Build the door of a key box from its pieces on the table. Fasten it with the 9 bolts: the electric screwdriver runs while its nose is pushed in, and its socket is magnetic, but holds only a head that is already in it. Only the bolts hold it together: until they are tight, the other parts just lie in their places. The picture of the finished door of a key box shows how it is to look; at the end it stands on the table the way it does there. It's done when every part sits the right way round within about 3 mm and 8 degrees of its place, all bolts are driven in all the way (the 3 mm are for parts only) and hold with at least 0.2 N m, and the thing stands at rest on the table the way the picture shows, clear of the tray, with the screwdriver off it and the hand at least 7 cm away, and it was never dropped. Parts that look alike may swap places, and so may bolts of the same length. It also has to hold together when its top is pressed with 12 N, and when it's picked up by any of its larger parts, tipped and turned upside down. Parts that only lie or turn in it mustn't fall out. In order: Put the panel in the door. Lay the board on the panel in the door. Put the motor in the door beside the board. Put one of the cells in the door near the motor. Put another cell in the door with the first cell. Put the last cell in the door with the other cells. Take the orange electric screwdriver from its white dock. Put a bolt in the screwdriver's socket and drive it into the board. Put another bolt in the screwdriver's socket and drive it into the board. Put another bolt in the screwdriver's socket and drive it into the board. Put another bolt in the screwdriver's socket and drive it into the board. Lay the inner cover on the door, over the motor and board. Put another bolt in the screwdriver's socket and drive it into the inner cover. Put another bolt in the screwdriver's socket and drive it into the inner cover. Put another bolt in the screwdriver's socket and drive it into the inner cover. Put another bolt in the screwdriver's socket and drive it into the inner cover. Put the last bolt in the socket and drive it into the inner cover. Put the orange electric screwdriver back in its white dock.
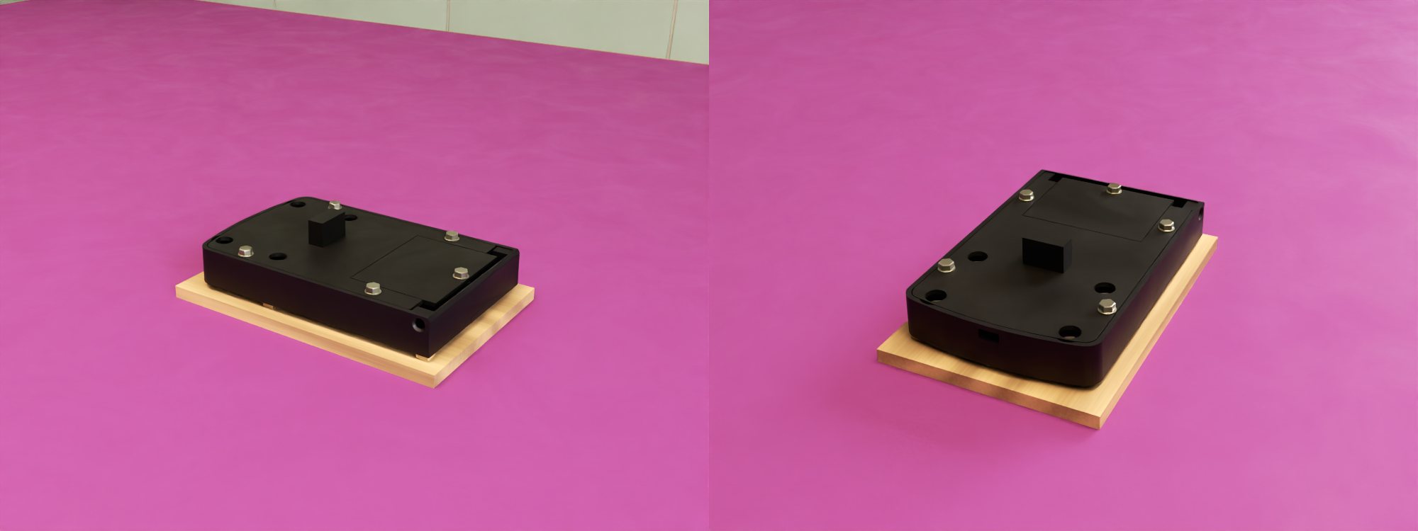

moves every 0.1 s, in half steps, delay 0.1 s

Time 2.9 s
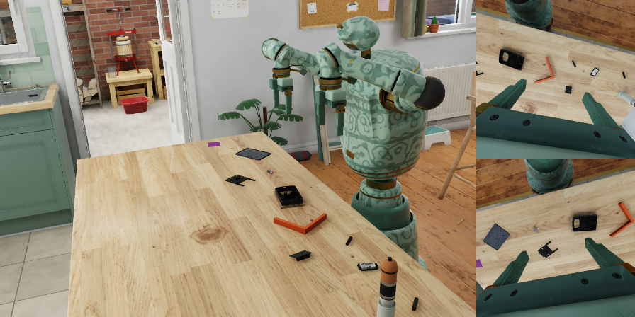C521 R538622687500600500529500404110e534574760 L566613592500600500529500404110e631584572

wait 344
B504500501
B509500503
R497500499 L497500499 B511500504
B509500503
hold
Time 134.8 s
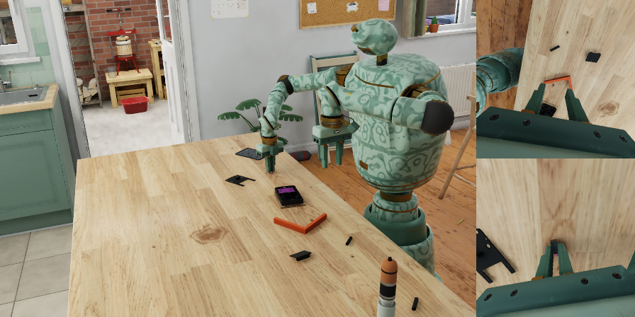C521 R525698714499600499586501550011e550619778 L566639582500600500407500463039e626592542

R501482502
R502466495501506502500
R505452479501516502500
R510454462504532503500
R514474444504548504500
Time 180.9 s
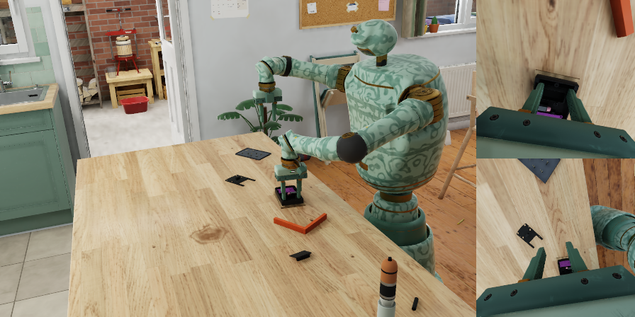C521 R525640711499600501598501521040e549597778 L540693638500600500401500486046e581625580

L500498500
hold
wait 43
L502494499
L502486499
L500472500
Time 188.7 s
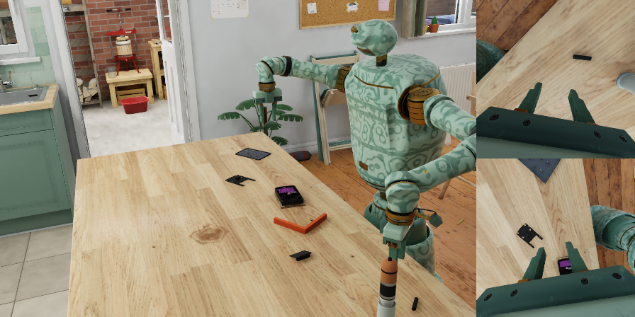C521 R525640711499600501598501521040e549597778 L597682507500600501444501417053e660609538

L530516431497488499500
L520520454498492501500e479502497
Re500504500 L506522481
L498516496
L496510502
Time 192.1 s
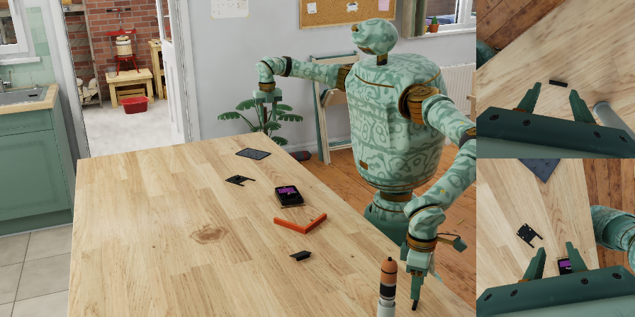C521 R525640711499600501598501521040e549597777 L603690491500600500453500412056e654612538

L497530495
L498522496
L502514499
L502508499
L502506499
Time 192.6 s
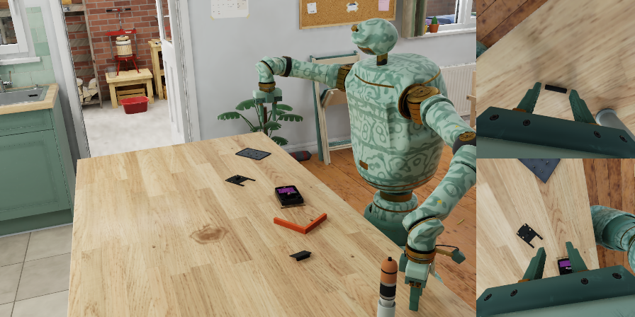C521 R525640711499600501598501521040e549597777 L603697490499600499453499412056e650615538

L500504500
hold
hold
L500498500500498500460
L500498500500498500460
L501500502500500500460
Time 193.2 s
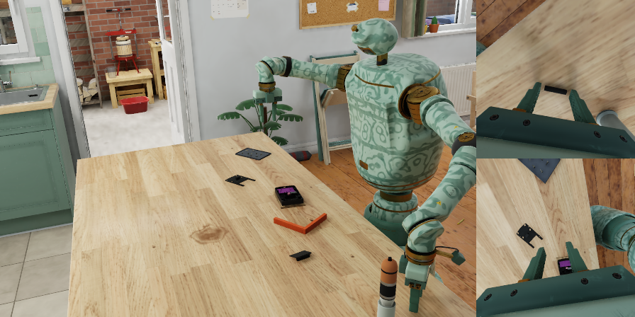C521 R525640711499600501598501521040e549597777 L603698490500600499454499411051e649615538

L503500501500500500490
L502498499500500500490
L500498500500500500490
hold
hold
hold
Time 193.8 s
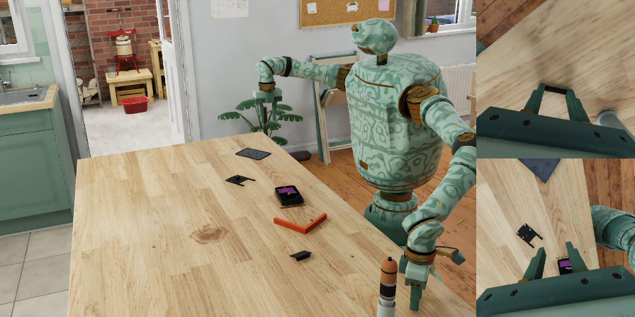C521 R525640711499600501598501521040e549597777 L603698490500600499454499411042e649615538

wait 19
L501488502
L499474503500502500500
L495458512500510500500
L488448526500522500500
L479462551500540500500
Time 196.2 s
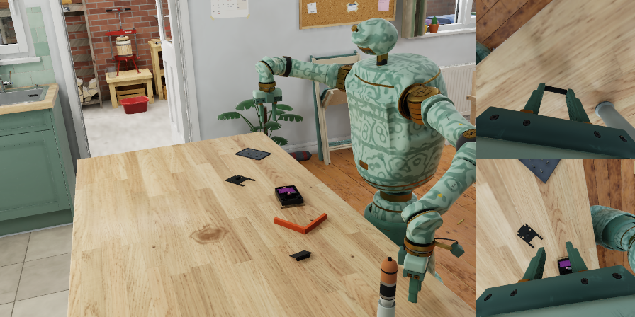C521 R525640711499600501598501521040e549597777 L602691492499600499449499414042e652613538

L473486572502554499500
L468498579501560497500
L466500580502562499500
L469498581502562499500
L469498581500562500500
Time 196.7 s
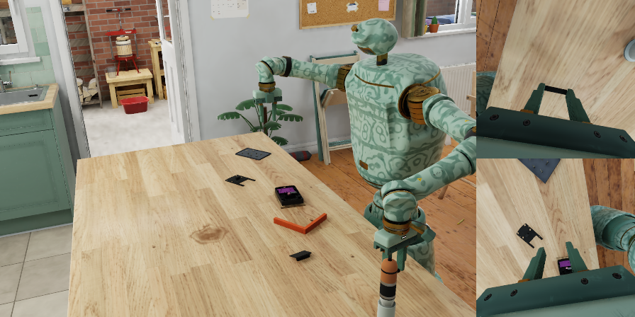C521 R525640711499600501598501521040e549597777 L593688511500600499412499452042e657611538

L467498582500562500500
L466496580502560499500e483498497
L469496581502562499500
L469496581502562499500
L471498580502562499500
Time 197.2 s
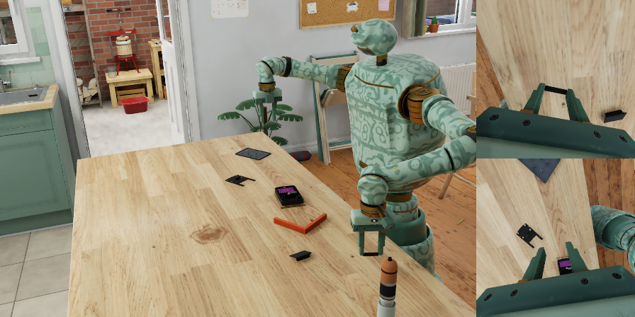C521 R525640711499600501598500521040e549597777 L584687533500600499400500510042e654611538

L469498581502562499500
L467496582503560501500
L468494579500560500500
L468496579500562500500e450504503
L468498579500562500500
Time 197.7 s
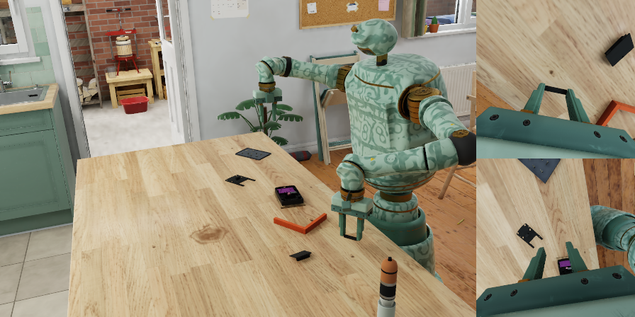C521 R525640711499600501598501521040e549597777 L575686555500600499424500564042e644613538

L468498579502560499500
L468496579502560499500
L468496579501560502500
L468496579501560502500
L469496581500562500500
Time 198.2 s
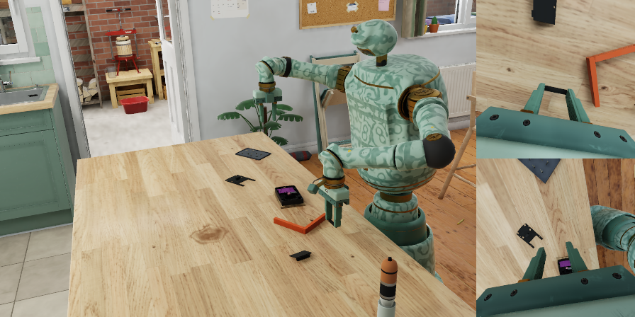C521 R525640711499600501598501521040e549598777 L565686577500600500473500596042e628616540

L469498581502562499500
L471498580503562501500
L470496578501560502500
L470496578500560500500
L469496581500562500500
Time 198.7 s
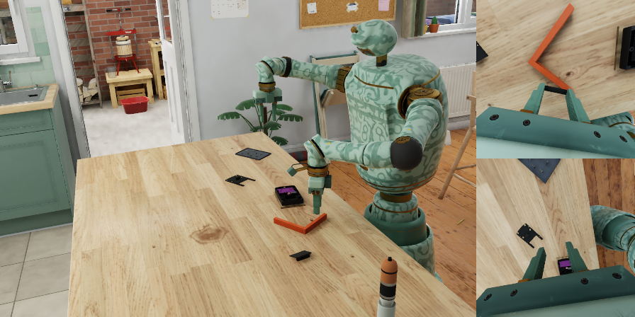C521 R525640711499600501598501521040e549598777 L556685599500600500532500595042e610619548

L469496581501560502500
L469498581501560502500
L470498578501560502500e446506557
L471496580503562501500
L469494581503562501500
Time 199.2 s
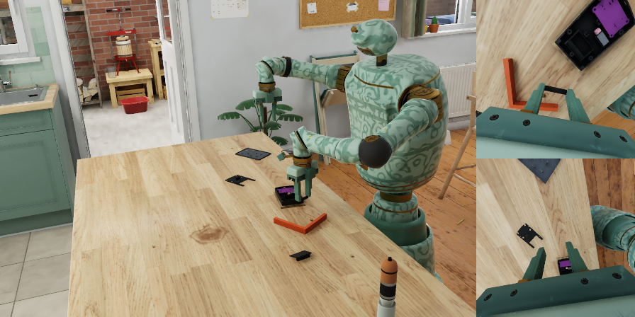C521 R525640711499600501598501521040e549597777 L547684621500600500579499561042e593622562

L470498578501560502500
L470506569501554502500
L475516557501542502500
L487520531501524502500
L497518508
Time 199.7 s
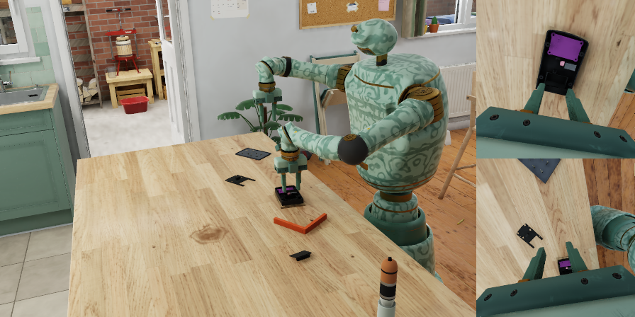C521 R525640711499600501598501521040e549597777 L539686640501600501599499516042e582626579

L502512499
L500506500
hold
hold
hold
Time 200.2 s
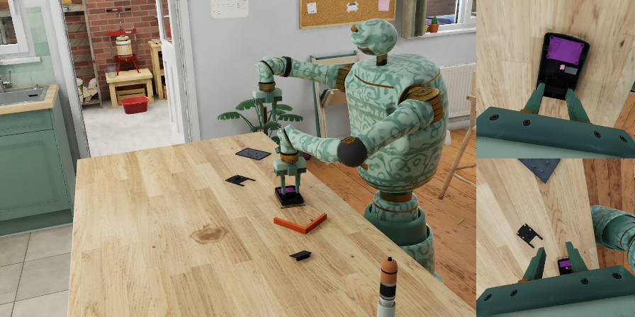C521 R525640711499600501598501521040e549597777 L539689640500600501599500515042e582629581

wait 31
L501504502499500494500
L501512502499500485500
L501516502500500487500
L503514501
L502508499
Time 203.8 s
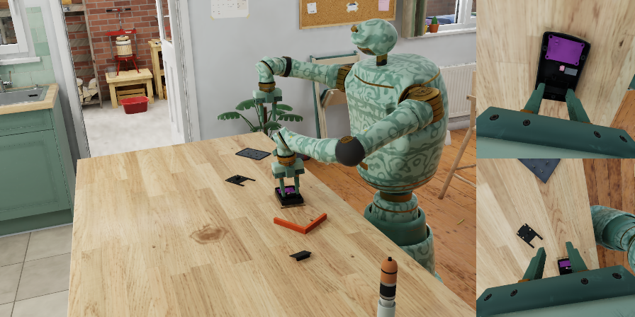C521 R525640711499600501598501521040e549597777 L539691641508600501599492515042e580629584

L498504501
L498502501499500503500
L500502500499500507500
L502502499498500510500
L502502499499500512500
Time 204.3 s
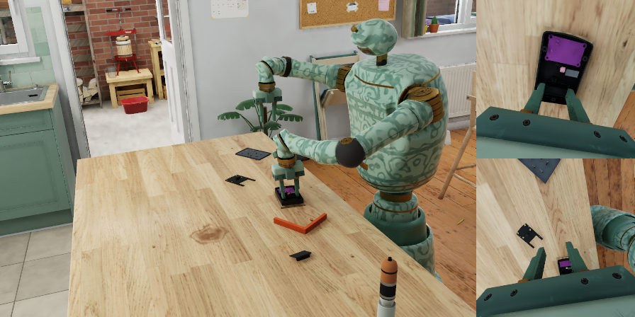C521 R525640711499600501598501521040e549597777 L539693641506600501599494515042e581631584

L500502500500500509500
hold
hold
hold
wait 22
L500500500498500501515
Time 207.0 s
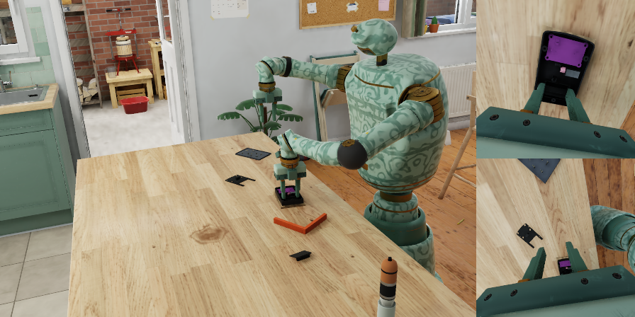C521 R525640711499600501598501521040e549597777 L539694641500600500599500515042e582631582

L500500500498500501504
L502498499
hold
hold
hold
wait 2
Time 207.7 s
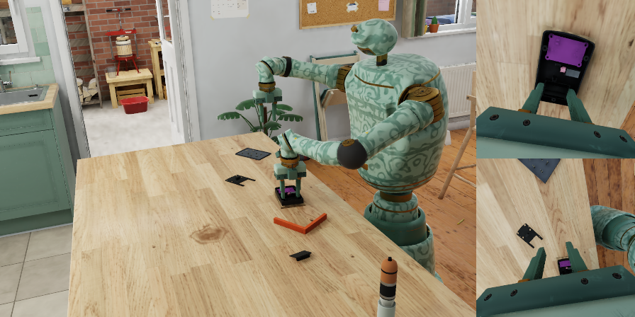C521 R525640711499600501598501521040e549597777 L539693640500600500599500515046e582631582

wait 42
L502494499
L502486499
L502474499
L500460500
L500446496499498498500
L500438487499498498503
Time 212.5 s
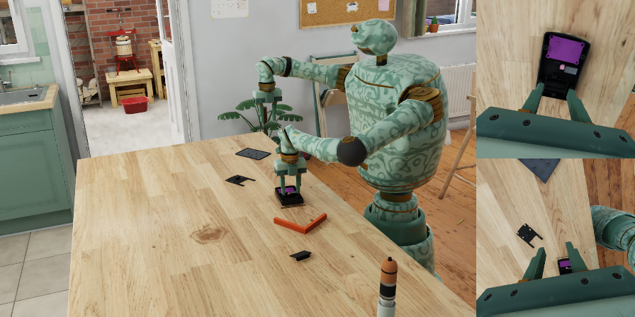C521 R525640711499600501598501521040e549597777 L539688640500600500599500515046e581628581

L498452461496496497500
L497478423491492496500
L495498402488490495500
L494504395489490496506
L497504396489490496500
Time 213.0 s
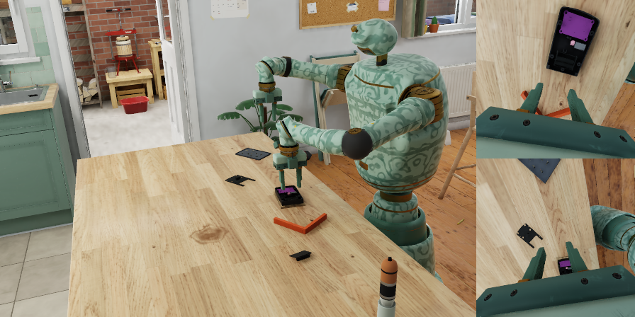C521 R525640711499600501598501521040e549597777 L538679625503600494598499521049e584620573

L501504399488490495500
L500504397488490495500
L496504399489488496506
L494504400487490497500e527520478
L494506400487490497500e529548486
